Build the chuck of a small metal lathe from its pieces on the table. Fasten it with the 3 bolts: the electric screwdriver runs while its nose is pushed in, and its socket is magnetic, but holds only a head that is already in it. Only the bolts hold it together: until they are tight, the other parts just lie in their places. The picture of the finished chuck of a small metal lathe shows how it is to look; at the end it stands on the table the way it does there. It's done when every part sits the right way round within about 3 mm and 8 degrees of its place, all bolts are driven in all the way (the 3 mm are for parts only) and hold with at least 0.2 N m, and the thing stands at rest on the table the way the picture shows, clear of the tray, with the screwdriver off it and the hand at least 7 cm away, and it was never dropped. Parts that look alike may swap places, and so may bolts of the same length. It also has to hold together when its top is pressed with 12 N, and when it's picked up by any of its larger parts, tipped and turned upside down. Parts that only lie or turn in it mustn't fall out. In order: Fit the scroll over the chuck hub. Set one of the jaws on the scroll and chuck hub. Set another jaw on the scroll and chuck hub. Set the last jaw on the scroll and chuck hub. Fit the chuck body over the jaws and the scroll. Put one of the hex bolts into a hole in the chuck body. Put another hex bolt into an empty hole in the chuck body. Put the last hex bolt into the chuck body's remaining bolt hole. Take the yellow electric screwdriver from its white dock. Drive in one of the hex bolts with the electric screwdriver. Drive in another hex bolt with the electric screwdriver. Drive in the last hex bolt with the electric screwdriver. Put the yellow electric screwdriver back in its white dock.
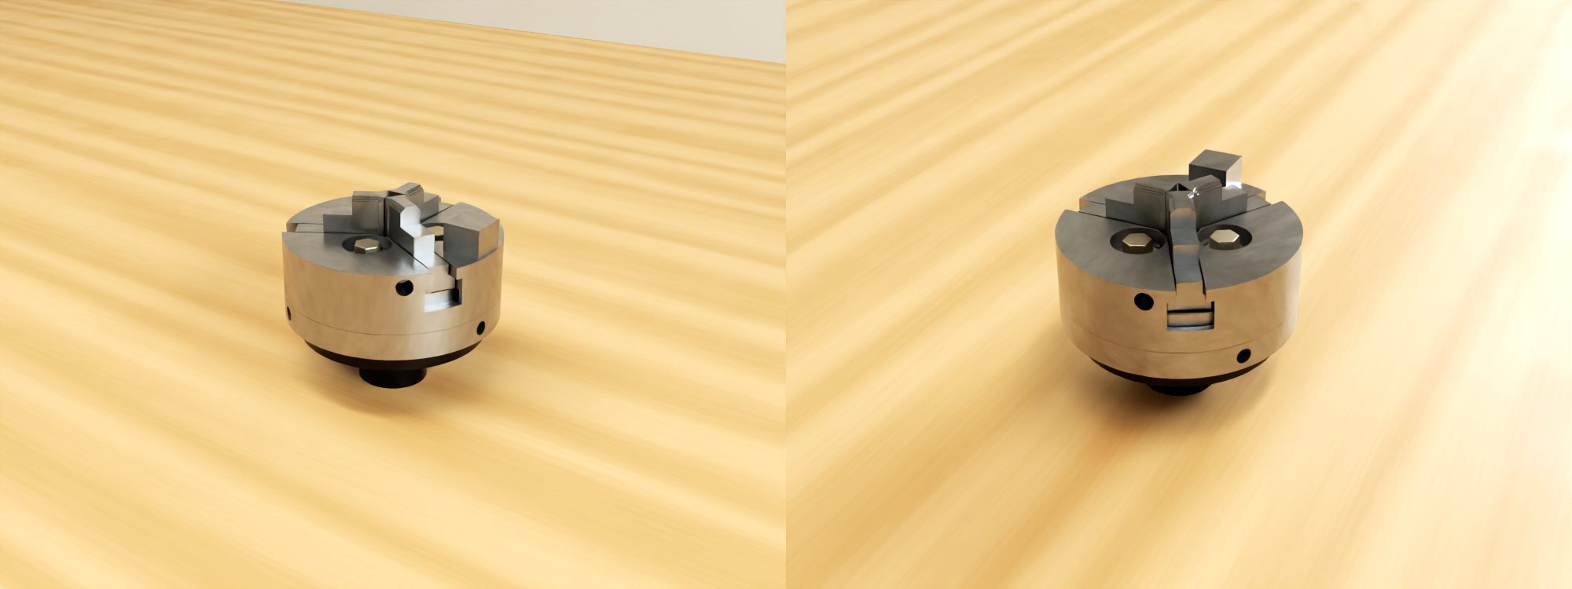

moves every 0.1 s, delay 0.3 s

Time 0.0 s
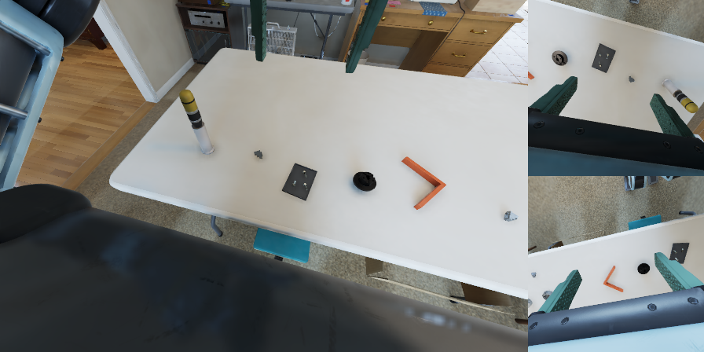C558 R584529255500600500403500525110e626494194 L513532314500600500403500526110e443509311 E515558

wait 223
E488498
E462495
E429491
E402487
E392486
E402487
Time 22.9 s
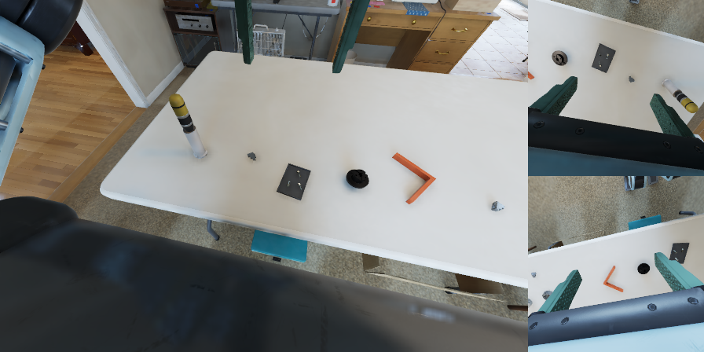C557 R581529266500600500401500512110e630494210 L502532315500600500401500513110e433509303 E507557

E431491
hold
hold
hold
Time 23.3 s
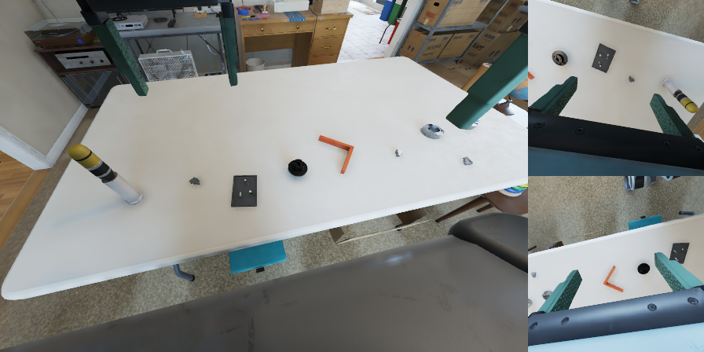C554 R559530296500600500404500471110e627495265 L468533308500600500404500471110e410510268 E483553

hold
hold
hold
hold
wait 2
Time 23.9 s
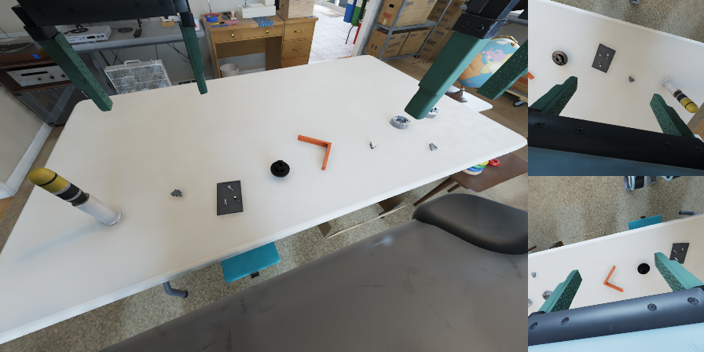C553 R556531298500600500406500465110e625495272 L464533306500600500406500466110e408511263 E480553

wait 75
R500501500 L500501500
hold
Re502494501 L500501500e498496499
Re503489501
Re503487501 Le496491498
R500502500e503487501 Le496492498
Re503486500 Le497490498
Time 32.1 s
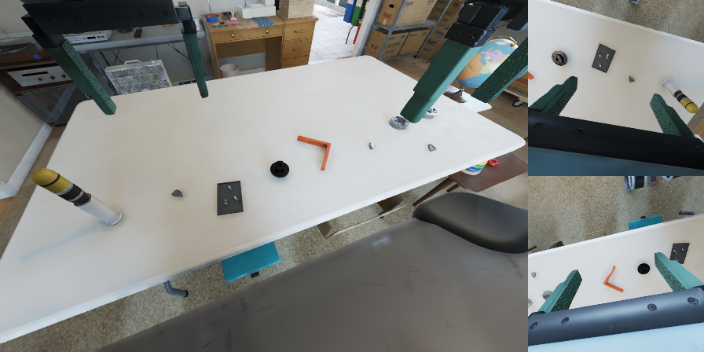C553 R555534300500600500406500466110e626497273 L463537307500600500406500466110e407512264 E480553

Re502485500 Le497490497
Re502485500 Le497490497
Re502485500 Le498489497
R500500500e501486500 Le499490497
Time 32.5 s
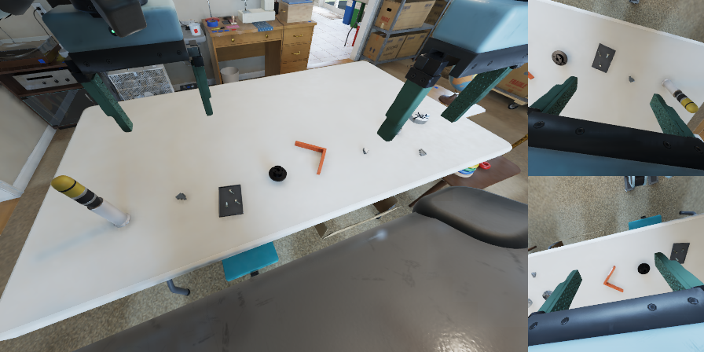C553 R554544302500600500406500465110e626500276 L462546310500600500406500466110e405517266 E480553

L500499500
R500499500e501492499 Le499494498
hold
hold
